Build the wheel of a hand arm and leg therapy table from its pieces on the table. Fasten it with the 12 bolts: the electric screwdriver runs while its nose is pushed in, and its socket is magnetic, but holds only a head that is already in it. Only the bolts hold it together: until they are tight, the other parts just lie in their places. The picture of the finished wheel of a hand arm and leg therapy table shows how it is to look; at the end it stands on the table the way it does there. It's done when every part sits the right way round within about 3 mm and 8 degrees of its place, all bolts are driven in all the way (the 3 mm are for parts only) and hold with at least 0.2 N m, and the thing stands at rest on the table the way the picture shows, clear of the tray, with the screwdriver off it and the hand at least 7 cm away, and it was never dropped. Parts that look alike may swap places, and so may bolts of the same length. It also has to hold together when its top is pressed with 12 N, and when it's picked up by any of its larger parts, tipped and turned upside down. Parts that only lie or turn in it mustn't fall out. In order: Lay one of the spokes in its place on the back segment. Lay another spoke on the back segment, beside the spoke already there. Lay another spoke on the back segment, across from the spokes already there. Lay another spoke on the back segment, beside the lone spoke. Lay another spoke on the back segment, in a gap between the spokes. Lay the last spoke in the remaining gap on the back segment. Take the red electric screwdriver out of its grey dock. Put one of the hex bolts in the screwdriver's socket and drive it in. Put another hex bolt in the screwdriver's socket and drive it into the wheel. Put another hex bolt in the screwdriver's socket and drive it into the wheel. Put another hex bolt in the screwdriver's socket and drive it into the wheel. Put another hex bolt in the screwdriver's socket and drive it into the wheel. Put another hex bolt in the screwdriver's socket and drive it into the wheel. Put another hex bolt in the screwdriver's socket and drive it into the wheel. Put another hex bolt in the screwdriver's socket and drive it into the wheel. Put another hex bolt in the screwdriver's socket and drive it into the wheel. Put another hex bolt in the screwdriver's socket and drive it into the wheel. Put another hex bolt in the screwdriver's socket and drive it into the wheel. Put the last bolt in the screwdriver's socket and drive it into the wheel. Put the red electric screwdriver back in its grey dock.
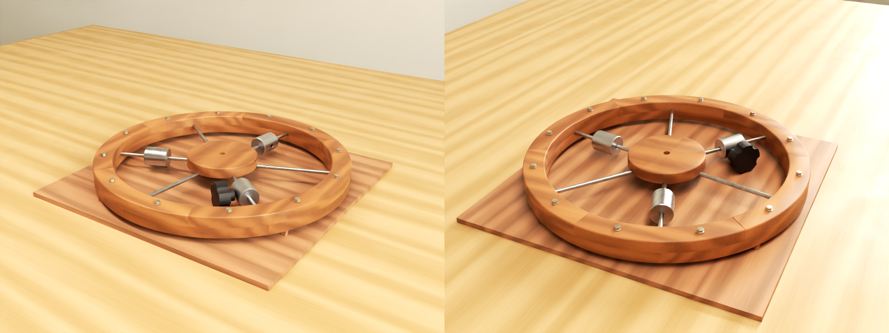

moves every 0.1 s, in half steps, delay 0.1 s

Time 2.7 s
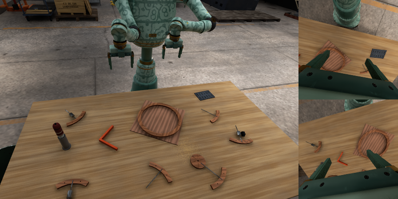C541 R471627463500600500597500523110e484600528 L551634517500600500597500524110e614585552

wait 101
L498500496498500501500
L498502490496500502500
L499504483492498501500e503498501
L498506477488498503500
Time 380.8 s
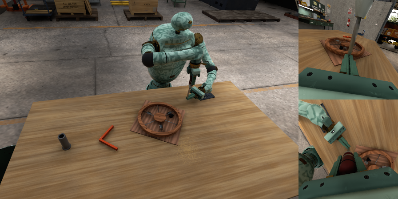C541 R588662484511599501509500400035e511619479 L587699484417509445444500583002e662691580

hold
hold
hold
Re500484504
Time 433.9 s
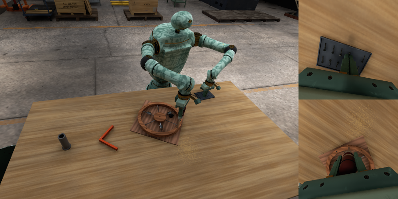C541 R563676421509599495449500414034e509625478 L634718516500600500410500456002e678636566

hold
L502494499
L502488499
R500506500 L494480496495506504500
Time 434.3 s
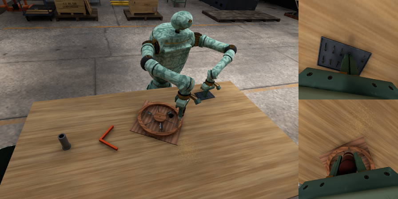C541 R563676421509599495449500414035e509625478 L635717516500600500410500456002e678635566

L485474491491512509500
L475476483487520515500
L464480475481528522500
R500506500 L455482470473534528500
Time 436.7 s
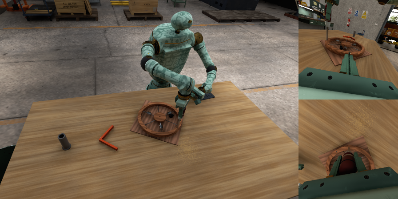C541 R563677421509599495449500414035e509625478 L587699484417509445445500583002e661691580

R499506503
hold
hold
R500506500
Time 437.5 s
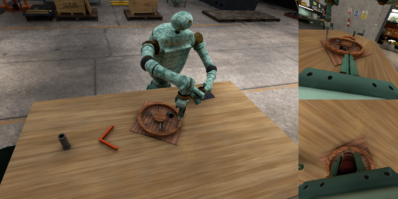C541 R563677421509599494449500414035e509626478 L587699484417509445445500583002e661691580

hold
hold
R499508503
hold
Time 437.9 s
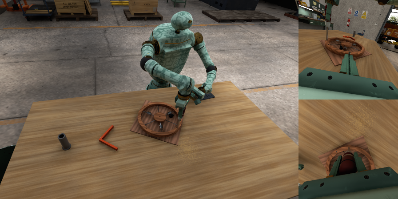C541 R563677421509599494449500414035e509626478 L587699484417509445445500583002e661691580

R499506503
hold
hold
hold
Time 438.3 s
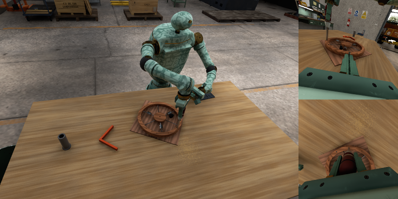C541 R563677421510599494449500414035e508626478 L587699484417509445445500583002e661691580

hold
hold
hold
hold
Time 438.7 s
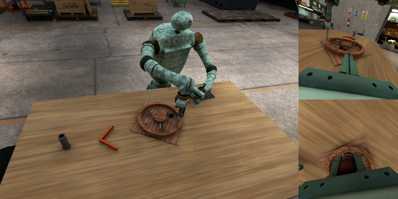C541 R563677421509599494449500414035e508626478 L587699484417509445445500583002e661691580

hold
hold
hold
hold
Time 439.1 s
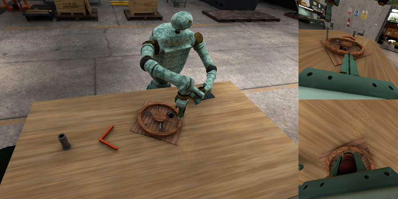C541 R563677421510599494449500414035e508626478 L587699484417509445445500583002e661691580

hold
hold
hold
hold
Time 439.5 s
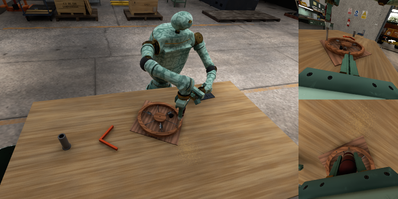C541 R563677421510599494449500414035e508626478 L587699484417509445445500583002e661691580

hold
hold
R500506500
hold
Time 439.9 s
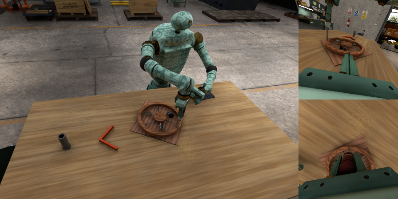C541 R563677421510599494449500414035e508626478 L587699484417509445445500583002e661691580

hold
hold
hold
hold
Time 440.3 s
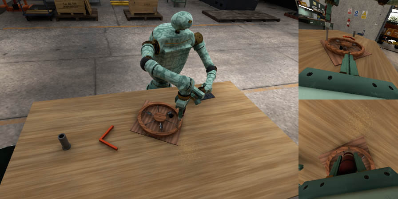C541 R563677421509599494449500414035e509626478 L587699484417509445445500583002e661691580

hold
hold
hold
hold
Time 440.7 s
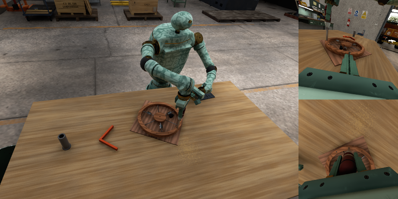C541 R563677421509599494449500414035e509626478 L587699484417509445445500583002e661691580

hold
hold
hold
hold
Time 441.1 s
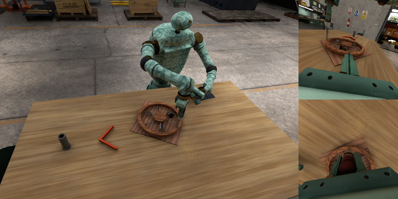C541 R563677421509599494449500414035e509626478 L587699484417509445445500583002e661691580

hold
hold
R499506503
hold
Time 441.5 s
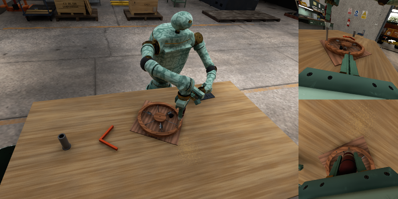C541 R563677421509599494449500414035e509626478 L587699484417509445445500583002e661691580

hold
hold
hold
hold
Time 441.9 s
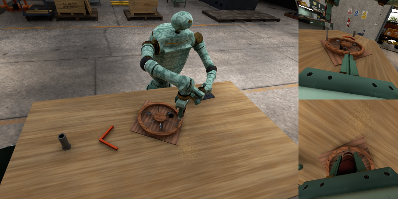C541 R563677421509599494450500414035e508626478 L587699484417509445445500583002e661691580

hold
hold
hold
hold
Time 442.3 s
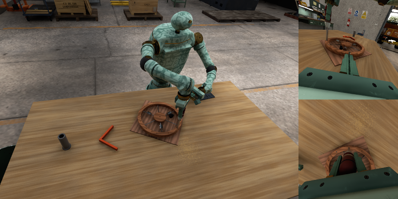C541 R563677421509599494449500414035e508626478 L587699484417509445445500583002e661691580

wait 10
R501500502503498501500
R501492502503496501500
R501488502500494500500
R499482503
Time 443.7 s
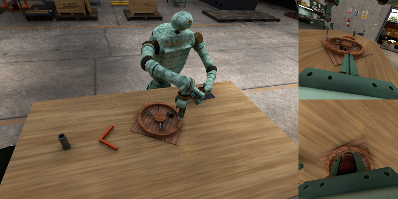C541 R563677421509599495451500413035e509626478 L587699483417509445445500583002e661691580

R499482503500498500500
hold
L500500500
hold
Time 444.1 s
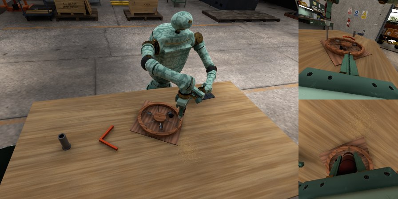C541 R563675421509599495452500412035e509624478 L587699483417509445445500583002e661691580

hold
hold
R500492504
R501482511
R506478524500502500500
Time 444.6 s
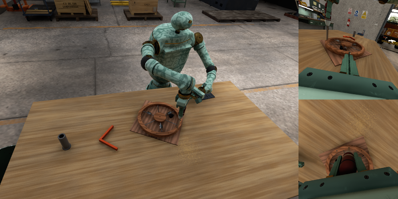C541 R563674422509599495452500412035e509624478 L587699483417509445445500583002e661691580

R516480541500504500500
R523490555500504500500
R527502565502504499500
R522506558
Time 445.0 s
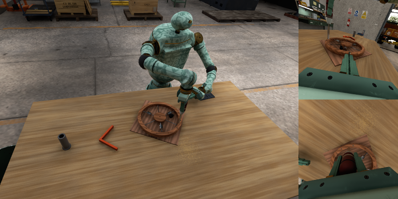C541 R566671429509599494450499413035e505622478 L587699483417509445445500583002e661691580

R515506542
R506502524
R502500510500500500500
hold
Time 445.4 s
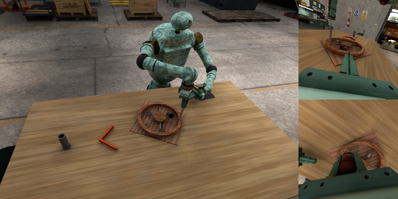C541 R570673438509599495449500414035e503623478 L587699483417509445445500583002e661691580

hold
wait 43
R501496502
R504498500
R508502499
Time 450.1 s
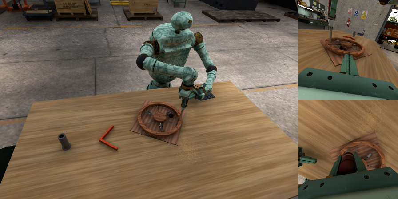C541 R570673438509599495449500414035e503623478 L587699483417509445445500583002e661691580

R508504499
R505504498
R502502499
R501502502
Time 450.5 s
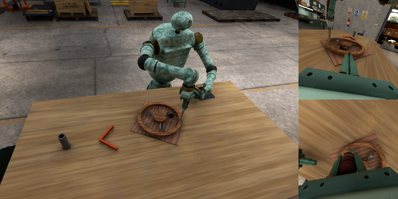C541 R572675438509599495449500414035e505624478 L587699483417509445445500583002e661691580

R499502503
R499504503
R499506503
R501506502
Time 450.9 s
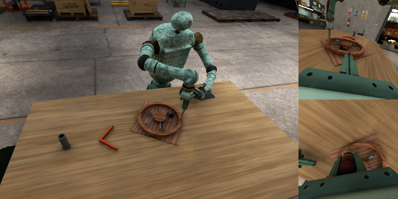C541 R572676438509599495449500414035e505625478 L587699483417509445445500583002e661691580

R499508503
R499510503
hold
hold
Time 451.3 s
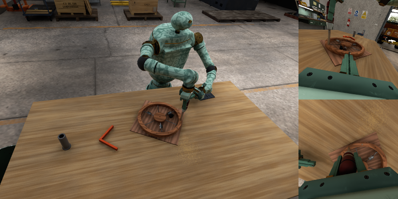C541 R572677438509599494449500414035e504625478 L587699484417509445445500583002e661691580

R498506501
hold
hold
R501500502
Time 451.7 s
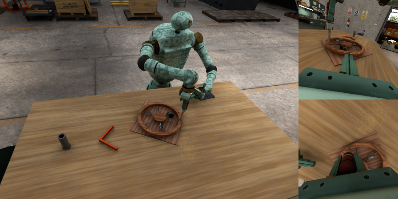C541 R571677438509599495449500414035e505625478 L587699483417509445445500583002e661691580

R501496502500498500500
R501492502502496499500
R500486500501494497500
R501482502
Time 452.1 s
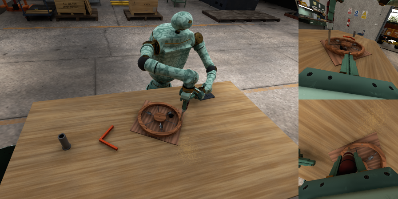C541 R571677438509600495451500413035e505625478 L587699483417509445445500583002e661691580

R501484502
hold
hold
hold
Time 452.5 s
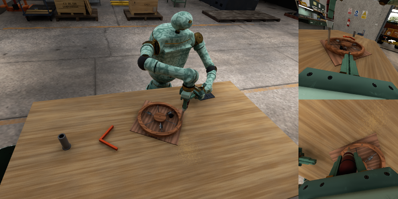C541 R572675438510599495452501412035e505624478 L587699483417509445445500583002e661691580

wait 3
R497494503
R493490503500504500500
R491486504500508500500
R493490503
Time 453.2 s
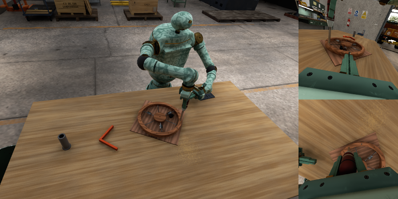C541 R570674438510599495449501414035e503624478 L587699483417509445445500583002e661691580

hold
hold
hold
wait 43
R503498501
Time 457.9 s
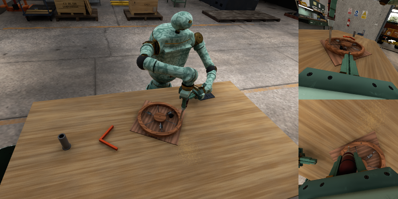C541 R570673438509599495449501414035e503623478 L587699483417509445445500583002e661691580

R504500500
R506502499
R505504498
R502502499
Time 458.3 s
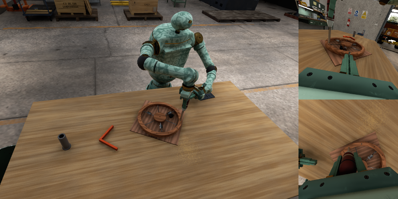C541 R571675437509599495449501414035e505624478 L587699483417509445445500583002e661691580

R500502500
R499502503
R499504503
R498506501
